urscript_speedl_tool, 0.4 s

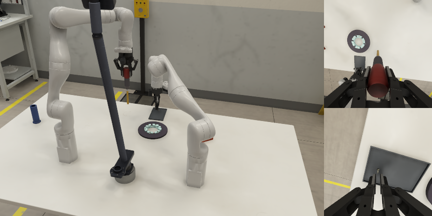R -17 949 1702, 0 100 0, 9 0 -100, 9. L -184 636 1510, 0 100 1, -100 0 8, 34. Camera 991, 1 49 87, 100 -2 0

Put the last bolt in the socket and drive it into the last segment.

speedl(in_tool([0.005, -0.004, 0.025, 0.00, 0.00, 0.17]), a=5) # right
rq_move(226) # right
speedl(in_tool([0.000, 0.000, 0.000, 0.00, 0.00, 0.00]), a=5) # left
rq_move(183) # left
